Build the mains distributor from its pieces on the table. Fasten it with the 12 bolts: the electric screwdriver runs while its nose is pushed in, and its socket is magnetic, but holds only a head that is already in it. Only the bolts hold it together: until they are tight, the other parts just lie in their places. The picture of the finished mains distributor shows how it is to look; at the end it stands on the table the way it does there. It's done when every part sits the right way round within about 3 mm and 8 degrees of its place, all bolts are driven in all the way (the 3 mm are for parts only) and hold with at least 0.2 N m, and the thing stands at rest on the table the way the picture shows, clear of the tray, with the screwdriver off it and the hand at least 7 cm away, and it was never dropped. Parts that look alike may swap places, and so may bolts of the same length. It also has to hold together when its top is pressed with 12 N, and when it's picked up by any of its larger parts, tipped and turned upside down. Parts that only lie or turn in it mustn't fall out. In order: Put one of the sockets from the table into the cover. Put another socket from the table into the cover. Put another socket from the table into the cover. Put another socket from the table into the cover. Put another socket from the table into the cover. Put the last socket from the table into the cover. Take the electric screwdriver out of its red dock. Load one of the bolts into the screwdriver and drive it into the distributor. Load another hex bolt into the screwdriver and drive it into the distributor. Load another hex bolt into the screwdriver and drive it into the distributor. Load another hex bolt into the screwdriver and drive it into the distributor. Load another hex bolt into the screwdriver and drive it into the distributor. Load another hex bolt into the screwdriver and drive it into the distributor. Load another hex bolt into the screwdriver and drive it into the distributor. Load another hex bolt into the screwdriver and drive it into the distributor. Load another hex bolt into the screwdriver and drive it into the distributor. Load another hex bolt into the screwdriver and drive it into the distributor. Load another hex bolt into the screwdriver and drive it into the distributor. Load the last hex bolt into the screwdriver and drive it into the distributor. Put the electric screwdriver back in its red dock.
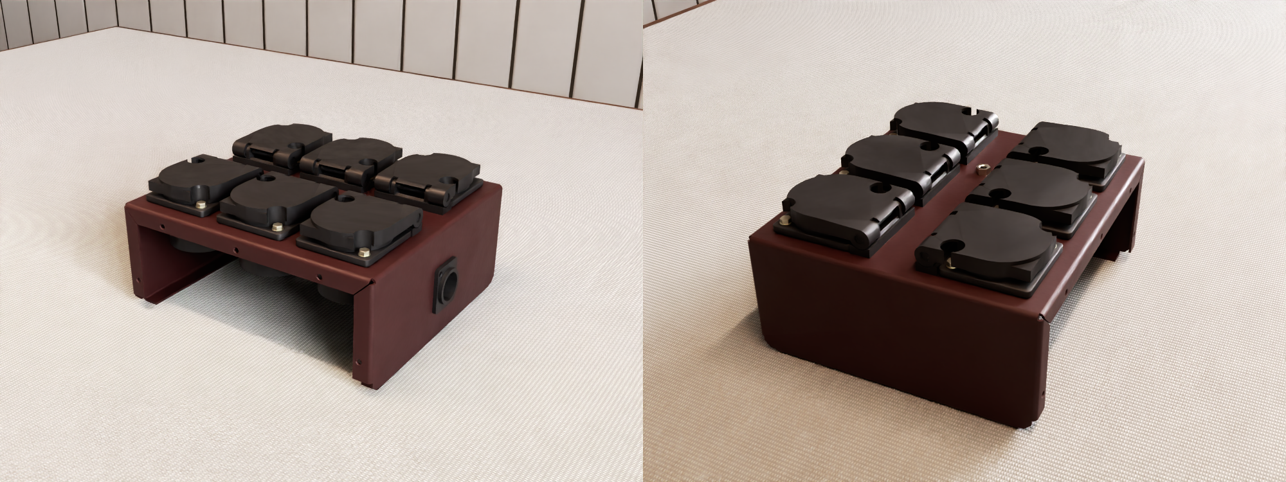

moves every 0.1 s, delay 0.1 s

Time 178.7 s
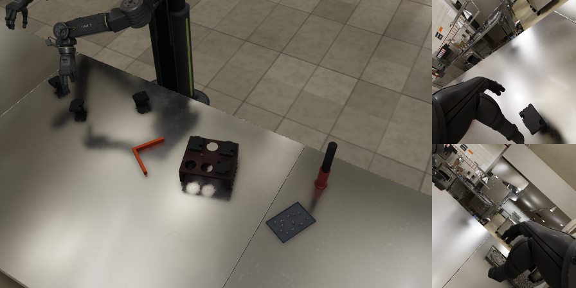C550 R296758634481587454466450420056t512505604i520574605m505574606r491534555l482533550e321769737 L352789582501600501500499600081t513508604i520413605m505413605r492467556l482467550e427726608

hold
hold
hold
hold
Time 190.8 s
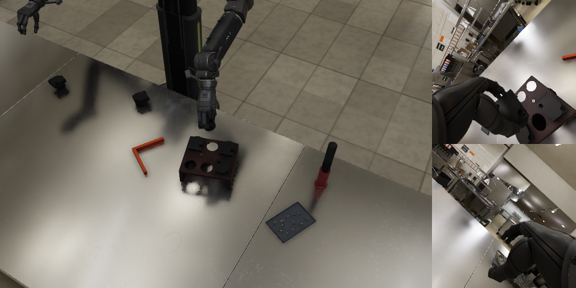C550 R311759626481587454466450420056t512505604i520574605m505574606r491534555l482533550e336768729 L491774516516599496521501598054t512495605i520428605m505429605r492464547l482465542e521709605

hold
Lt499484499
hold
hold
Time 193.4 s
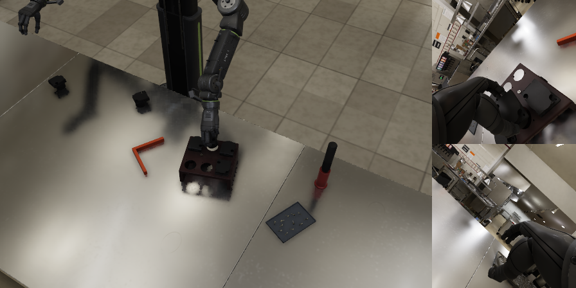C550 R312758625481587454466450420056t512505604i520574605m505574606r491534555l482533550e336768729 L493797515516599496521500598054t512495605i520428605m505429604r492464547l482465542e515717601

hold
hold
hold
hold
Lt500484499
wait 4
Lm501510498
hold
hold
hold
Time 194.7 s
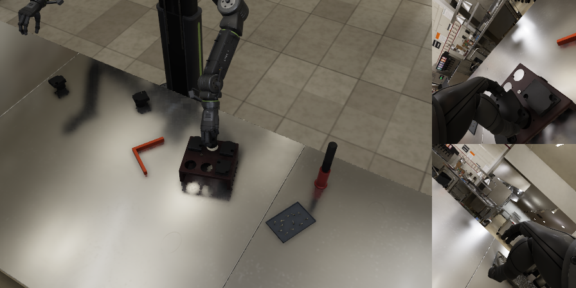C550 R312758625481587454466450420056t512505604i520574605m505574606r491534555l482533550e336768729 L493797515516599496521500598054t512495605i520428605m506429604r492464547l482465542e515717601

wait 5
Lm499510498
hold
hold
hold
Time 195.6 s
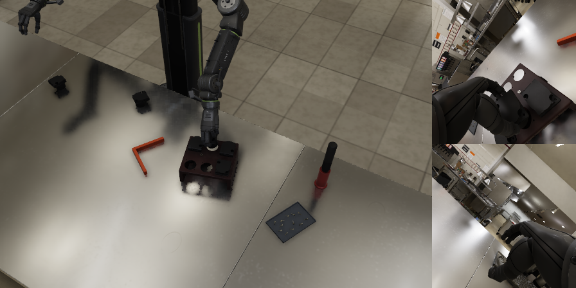C550 R312758625481587454466450420056t512505604i520574605m505574606r491534555l482533550e336768729 L493797515516599496521500598054t512495605i520428605m505429604r492464547l482465542e515717601

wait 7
L500500501500500501500
L501501501500501502500
L502503501501501504500
L504503500501502505500
L504503500501502505500
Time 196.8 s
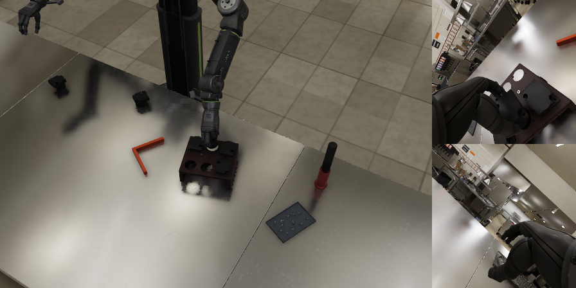C550 R312758625481587454466450420056t512505604i520574605m505574606r491534555l482533550e336768729 L494797515514599496522500598054t512495605i520428605m505429604r492464547l482465542e515718601

L504503501500502504500
L503502501500501503500
L502503502
L500502502
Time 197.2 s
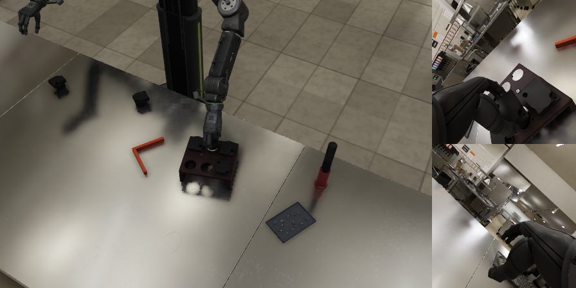C550 R312758625481587454466450420056t512505604i520574605m505574606r491534555l482533550e336768729 L495799514509600497524501597054t512495605i520428605m505429604r492464547l482465542e515719601

L498500502
L497499502
L496499502
L497499502500500502500
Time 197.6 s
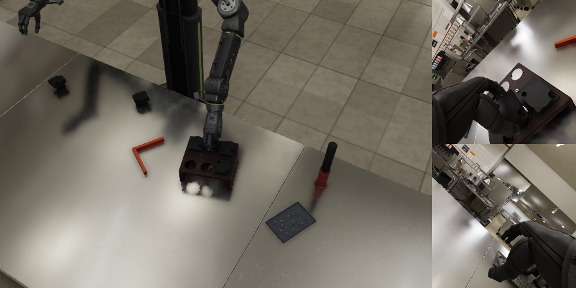C550 R312758625481587454466450420056t512505604i520574605m505574606r491534555l482533550e336768729 L495800515508600497524501597054t512495605i520428605m505429604r492464547l482465542e515720601

L499500502500500504500
L502501501501500506500
L503502501502500507500
L505502500502500508500
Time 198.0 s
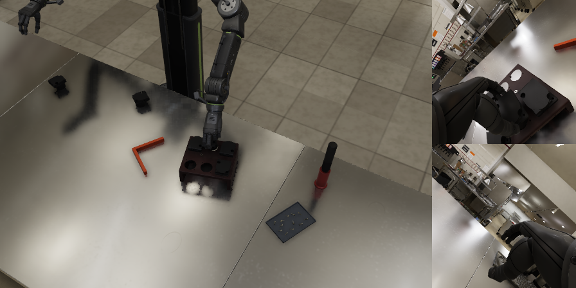C550 R312758625481587454466450420056t512505604i520574605m505574606r491534555l482533550e336768729 L494800515505600498524501597054t512495605i520428605m505429604r492464547l482465542e515720601

L505503500502500508500
L506503500501500508500
L505504500501500507500
L504505500500500505500
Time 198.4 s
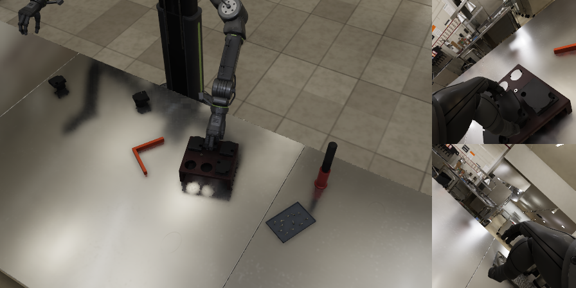C550 R312758625481587454466450420056t512505604i520574605m505574606r491534555l482533550e336768729 L495801514496600500523501597054t512495605i520428605m505429604r492464547l482465542e515724602

L502506500
L501507501t500485499
L501507501t500484499
L500507501
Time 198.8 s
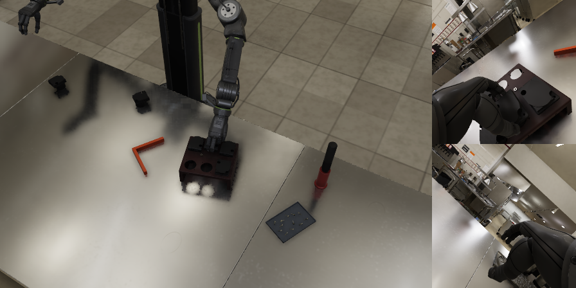C550 R312758625481587454466450420056t512505604i520574605m505574606r491534555l482533550e336768729 L496803514491600501523501597054t513496605i520429605m505430604r492464547l482465542e514727602

L500506501
L500505501
L500505501
L500504501
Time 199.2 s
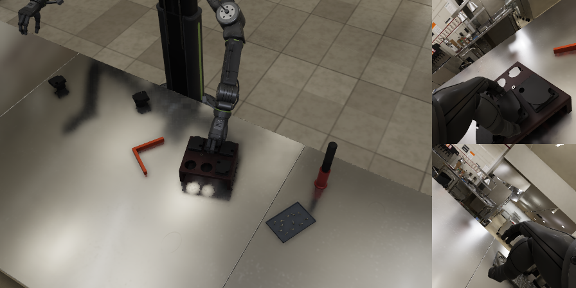C550 R312758625481587454466450420056t512505604i520574605m505574606r491534555l482533550e336768729 L496806514491600501523502597054t513496605i520429605m505430604r492464547l482465542e513729602

hold
hold
hold
hold
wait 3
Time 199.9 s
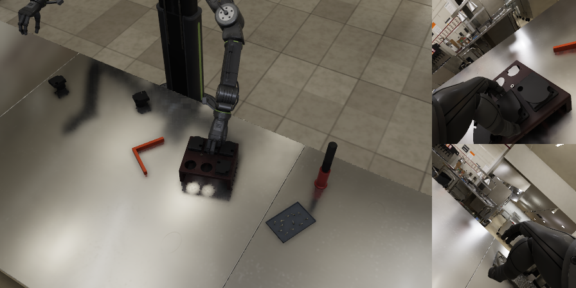C550 R312758625481587454466450420056t512505604i520574605m505574606r491534555l482533550e336768729 L496807514491600500523502597054t513496605i520429605m505430604r492464547l482465542e513730602

Lt499484499
hold
hold
hold
Lm500509498
hold
hold
hold
hold
hold
hold
hold
hold
hold
Lt498484499
hold
hold
hold
Lt499484499
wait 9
L500499501499501500500
L500499501499502499500
hold
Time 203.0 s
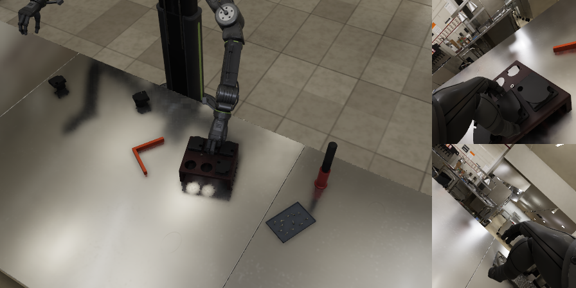C550 R312758625481587454466450420056t512505604i520574605m505574606r491534555l482533550e336768729 L496807514491600500524502597054t513496605i520429605m505430604r492464547l482465542e513730602

L500499501500502499500
Lt499488500i500503500m500507499
Lt500496500i500501500m500502500
Lt500501500i500499500m500499500
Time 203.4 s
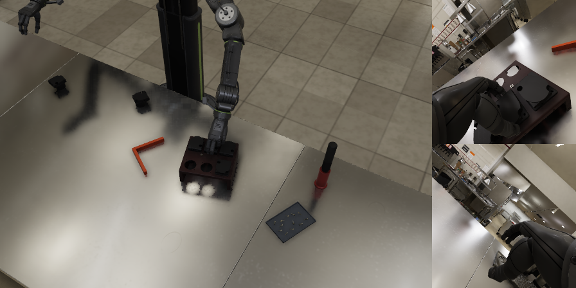C550 R312758625481587454466450420056t512505604i520574605m505574606r491534555l482533550e336768729 L496807514492600500526502597054t513496605i520429605m506430604r492464547l482465542e513730602

Lt500501500i500498500m500499500
Lt499501500i500498500m500498500
Lt499502500i500497500m500497500
Lt500505500i500493500m500492500r500501501l500501501
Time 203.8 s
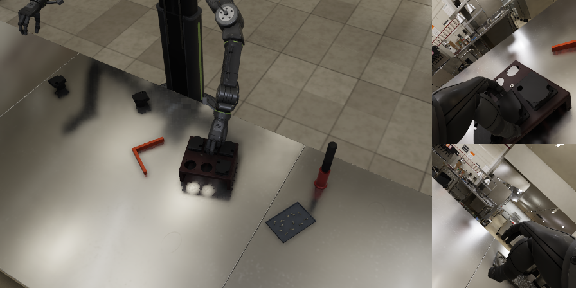C550 R312758625481587454466450420056t512505604i520574605m505574606r491534555l482533550e336768729 L496807514492600500526502597059t513498605i520427605m506428605r492464547l482465542e512730602

Lt500504500i500494500r500502503l501502502
Lt500501500r500501505l500501503
Ll500501503
Lr500500502l500501505
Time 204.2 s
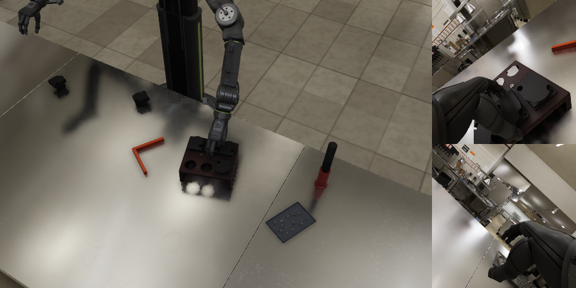C550 R312758625481587454466450420056t512505604i520574605m505574606r491534555l482533550e336768729 L496807514492600500526502597069t513502605i520420605m506421605r492466551l482466545e513730602

L500499501r500500502
hold
Lr500500502
Lr500500502l500500501
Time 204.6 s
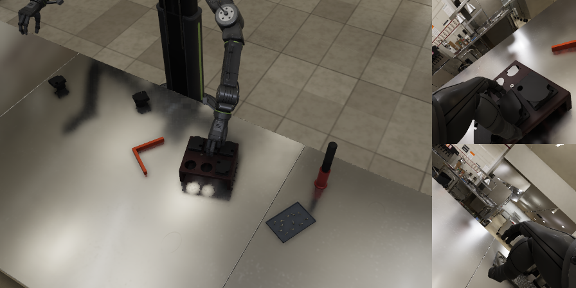C550 R312758625481587454466450420056t512505604i520574605m505574606r491534555l482533550e336768729 L496807514492600500526502597069t513502605i520420605m506420605r492466554l482467549e512730602

hold
hold
Lr500500501
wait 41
R500498501 L499497502
R500491501500499500500 L499488502
R500486500501497500500t500499500i500501500m500501500 L497478503499501500500e511481501
R501492499504492499500 L489465508497502501500
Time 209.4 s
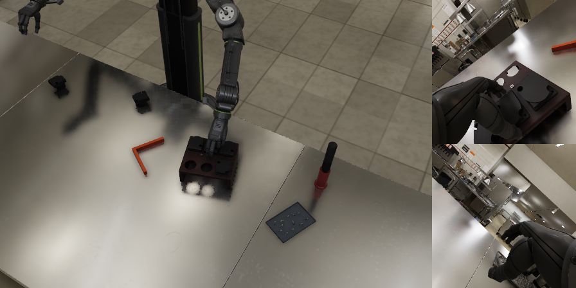C550 R312758624481587454467450420056t512505604i520574605m505574606r491534555l482533550e335768728 L496806514492600500526502597069t513502605i520420605m506420605r492466555l482467550e513729602

R502505498507487498500t500497500i500502500m500503500 L478459515495503502500
R502518497509483497500i500502500 L465459524493505503500
R502525497509481497500t500497500i500503500m500503500 L455463531491507504500m500500501
R502528497509480497500 L449467535491508504500
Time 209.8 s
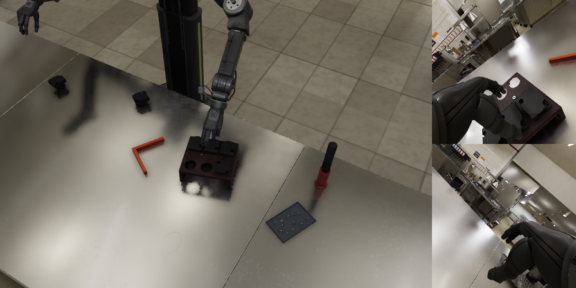C550 R313758623488590458476456413061t512503604i520576605m505576606r491534555l482533550e330764728 L490795517491600496529507596069t513502605i520420605m506420605r492466555l482467550e521719605

R502529497510479497500t500498500i500502500m500502500 L447468537490509504500
R502528496510479496500 L446467538490509505500
R503529496510479496500t500498500i500502500m500502500 L446467537489509505500
R503529496510479496500 L447467537489509505500
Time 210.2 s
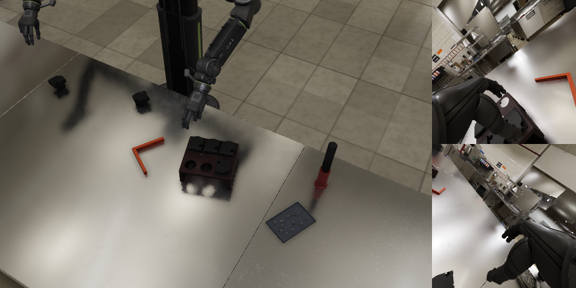C550 R314768622500595468497468405065t512500604i520578605m505578606r491534555l482533550e326759727 L474784528487598486537518591069t513502605i520420605m506420606r492466555l482467550e529714611

R504529496510479497500t500498500 L448468536489509504500
R504529495510479497500i500501500m500501500 L449468535489509504500
R504529495510479497500 L450468533489509504500
R503530495510480497500 L450468534489509505500e495497495
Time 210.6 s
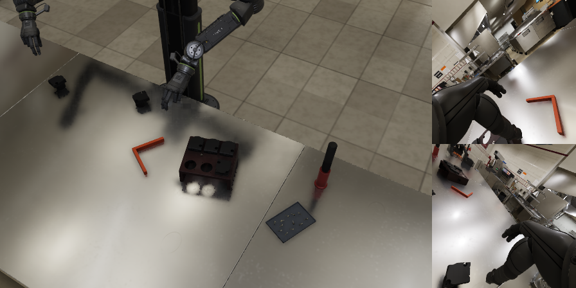C550 R316778621510597480519479404069t512498604i520580605m505580606r491534555l482533550e324758721 L456774540481595475544531584069t513502605i520420605m506420606r492466555l482467550e532714613

R503530495510480497500e499493467 L450470534489509505500
R504530495510479497500e498489465 L452471534490508505500
R504530495510479498500e497487463 L457475531491507504500
R505529494510479498500e500485459 L467480524493506503500
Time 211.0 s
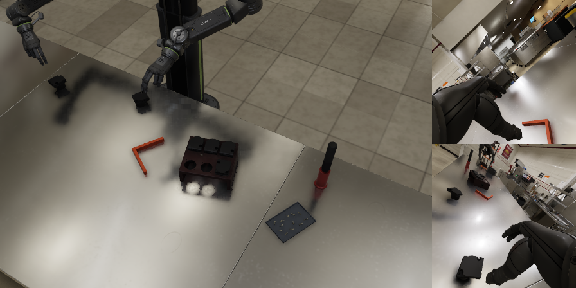C550 R317789619518598495541488410070t512498604i520580605m505580606r491534555l482533550e324756710 L439763550473590466550544575069t513502605i520420605m506420606r492466555l482467550e530714612

R505529494510480498500 L478487516495504502500
R505527494509481498500e506483454 L488492509
R506523495508483498500e505480456
R504517497506487499500e503479464
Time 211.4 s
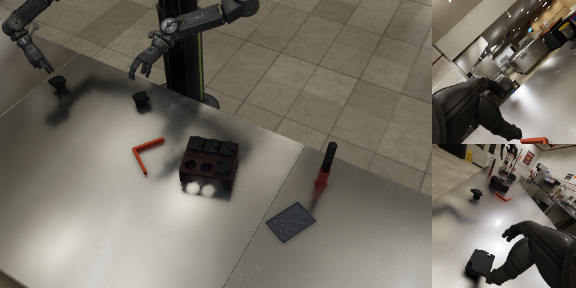C550 R319799617520597511561496421070t512498604i520580605m505580606r491534555l482533550e325751696 L430758556469587461553550569069t513502605i520420605m506420606r492466555l482467550e527714609

R501511499505491499500 L501499502500501500500
hold
R500502501
hold
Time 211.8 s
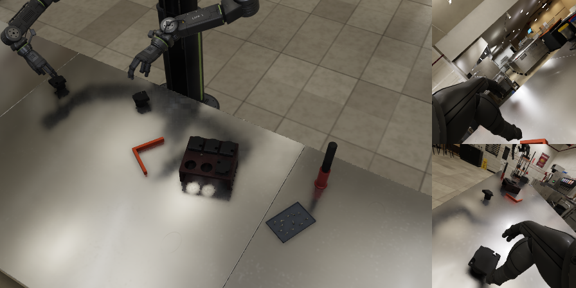C550 R319804616520596520571499429070t512498604i520580605m505580606r491534555l482533550e326746686 L430758557469587461553550568069t513502605i520420605m506420606r492466555l482467550e527714609

hold
hold
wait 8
R502504503e499498500
R504513505
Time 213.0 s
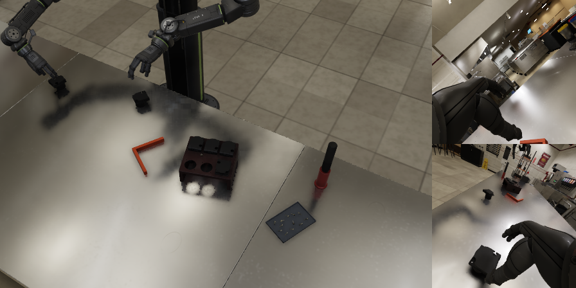C550 R320804616520596520571500430070t512498604i520580605m505580606r491534555l482533550e326746686 L430758557469587461553550568069t513502605i520420605m506420606r492466555l482467550e527714609

R507523507e501503501
R509530508
R508530508
R507527507e506507498
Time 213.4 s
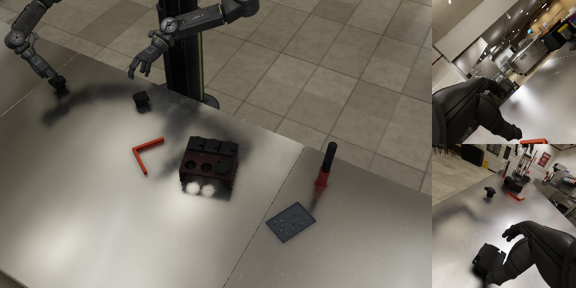C550 R321810618520596520571500430070t512498604i520580605m505580606r491534555l482533550e326747686 L430758557469587461553550568069t513502605i520420605m506420606r492466555l482467550e527714609

R506519506
hold
hold
hold
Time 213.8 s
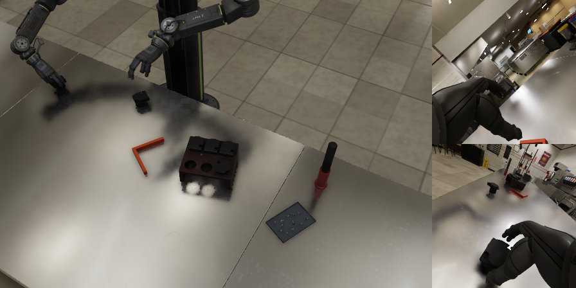C550 R323818619520596520571500430070t512498604i520580605m505580606r491534555l482533550e328749686 L430758557469587461553550568069t513502605i520420605m506420606r492466555l482467550e527715609

hold
L500500501
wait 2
Rt500501500i500499500 L500499501
R500499501t500502500
R500499500t500507501i500497501m500497500r500500499l500500499
Rt501511501i500494501m500494500r500500497l500500498
R500499500t501515500i499492500m500492499l501500498
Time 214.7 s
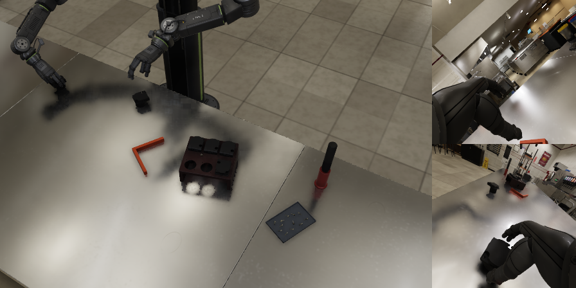C550 R323818619520596520571500429066t512501605i520579606m505580606r491534555l482533550e328749686 L430758557469587461553550568069t513502605i520420605m506420606r492466555l482467550e527715609

Rt501513500i499493500m500493500r500500498l501500498
Rt500512498i500493499m500493499r500500498l501500498
Rt500512498i500491499m500492499r500500498l500500498
Rt500512498i500490499m500491499r500500498l500500498
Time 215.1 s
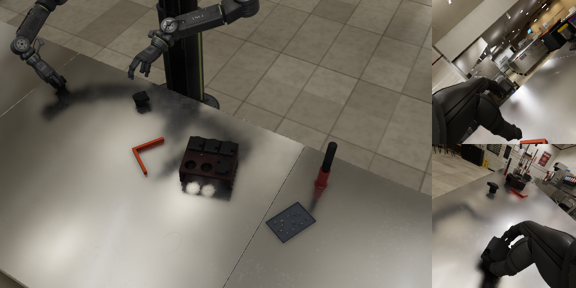C550 R323818619520596520571500430047t513513605i519572606m505572605r491534552l483533547e328749685 L430758557469587461553550568069t513502605i520420605m506420606r492466555l482467550e527715609

Rt501514498i500490499m500491499r500500498l500500498
Rr500501498
Rt501515497r500501498l500501498
Rr500501498
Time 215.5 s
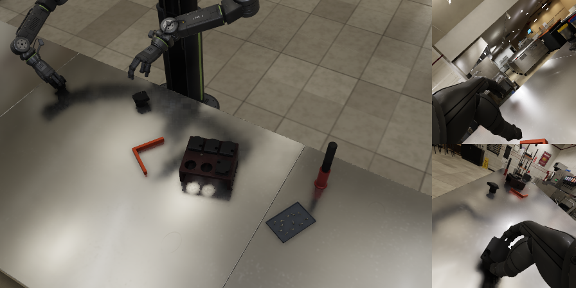C550 R323818619520596520571500430045t513512605i520569605m505569605r492534549l482533545e328749685 L430758557469587461553550568069t513502605i520420605m506420606r492466555l482467550e527715609

hold
Ri499492500r500501499l500501499
hold
Rt502515498r500501499
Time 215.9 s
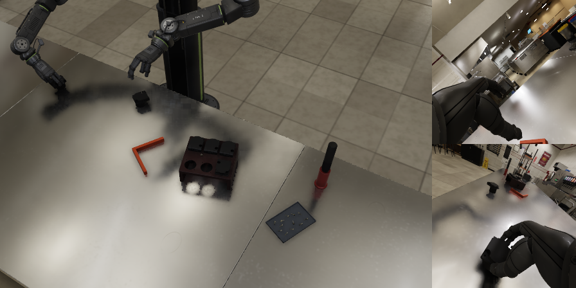C550 R323818619520596520571500430045t513512604i520569605m505569605r492535547l482534543e328749685 L430758557469587461553550568069t513502605i520420605m506420606r492466555l482467550e527715609

Ri499492499l500501500
hold
hold
hold
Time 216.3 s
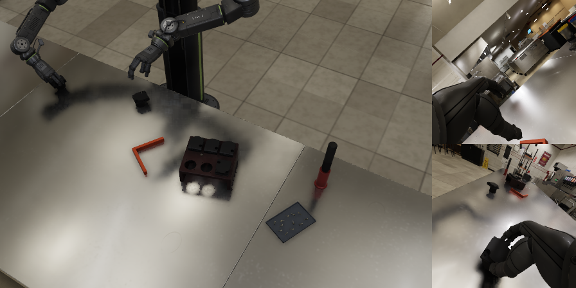C550 R323818619520596520571500430045t514512604i520569605m505569605r492536547l482535543e328749685 L430758557469587461553550568069t513502605i520420605m506420606r492466555l482467550e527715609

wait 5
R500497501t500516498
R500490501
R500480501500502501500
R501470498500506501500
R502465495500512501500
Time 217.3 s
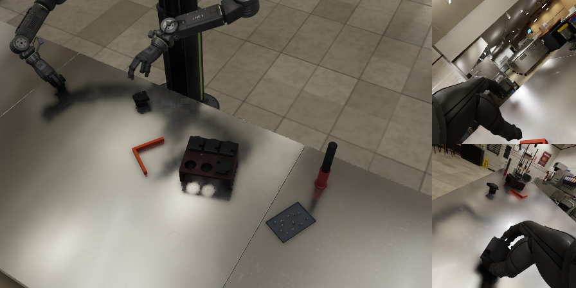C550 R323816619520596520571500429045t513512605i520569605m505569605r492536547l482535543e327748687 L430758556469587461553550568069t513502605i520420605m506420606r492466555l482467550e527715609

R502471492500517501500
R502481490501521501500t501516498
R503489489501524501500
R503492488501525501500
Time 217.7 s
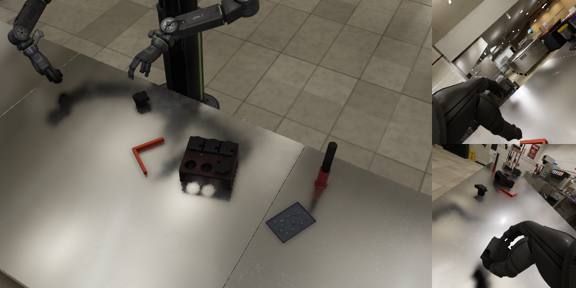C550 R323806616521596517558502418045t513512605i520569605m505569605r492536547l482535543e321745694 L430758557469587461553550568069t513502605i520420605m506420606r492466555l482467550e527715609

R503493488500525502500
R503493489500525502500
R503493489500524502500
R503492489500525502500t502516497
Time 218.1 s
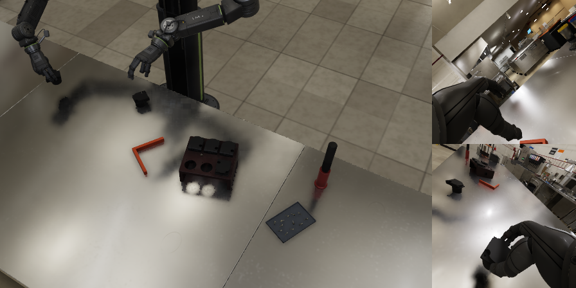C550 R324804612523597512532504405045t513512605i520569605m505569605r492536547l482535543e319744699 L430758557469587461553550568069t513502605i520420605m506420606r492466555l482467550e527715609

R503492489501525502500
R503492489500525502500e497491501
R503493489500524501500t501515498
R503492488500524501500t500515498
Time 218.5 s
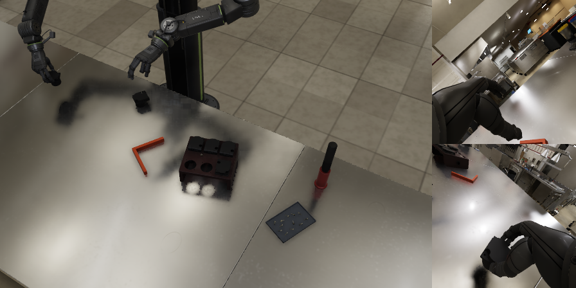C550 R325802608523597507504506400045t514512605i520569605m505569605r492536547l482535543e318742701 L430758557469587461553550568069t513502605i520420605m506420606r492466555l482467550e527715609

R503494488501525502500
R503493488501525502500
R503494488501525502500
R504493488500525502500
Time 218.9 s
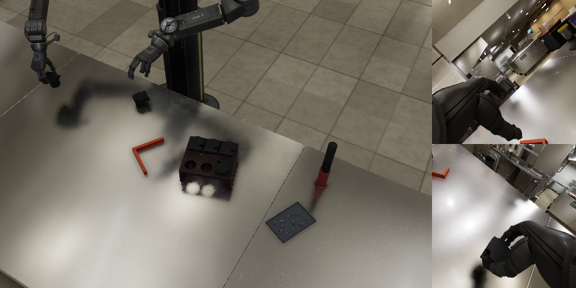C550 R325800603522598501475507403045t514512605i520569605m505569605r492536547l482535543e318741699 L430758557469587461554550568069t513502605i520420605m506420606r492466555l482467550e527714609

R504493488501525502500
R504493488501525502500
R503493488501525502500
R503493489501525503500
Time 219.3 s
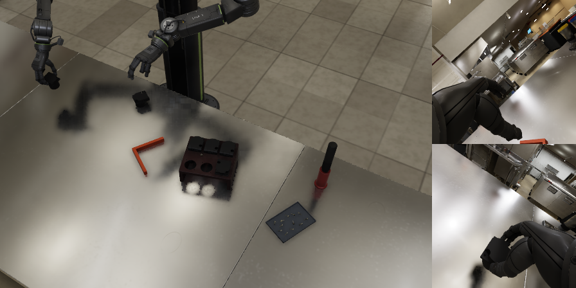C550 R326798599520598497449507414045t514512605i520569605m505569605r492536547l482535543e320742695 L430758557469587461553550568069t513502605i520420605m506420606r492466555l482467550e527714609

R502493489501525503500
R503493489501525502500e512502477
R503494489501525502500
R503494488501524502500
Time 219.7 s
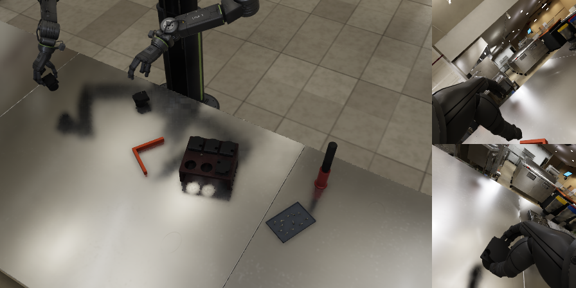C550 R327796595516599493426507433045t514512605i520569605m505569605r492536547l482535543e324744689 L430758557469587461553550568069t513502605i520420605m506420606r492466555l482467550e527714609

R503494488501524503500e516498471
R503494488501525502500e515491469
R503493488501525503500e515483467
R504493488501525502500e514471463
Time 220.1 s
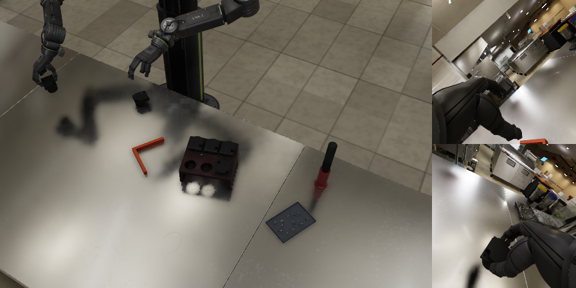C550 R328795590511599490410505456045t514512605i520569605m505569605r492536547l482535543e328744680 L430758557469587461553550568069t513502605i520420605m506420606r492466555l482467550e527714609

R504493488501524502500e516461461
R503493489501524502500m501493498e520457459
R502492489501525503500e527459459
R501492489501525503500e534466460
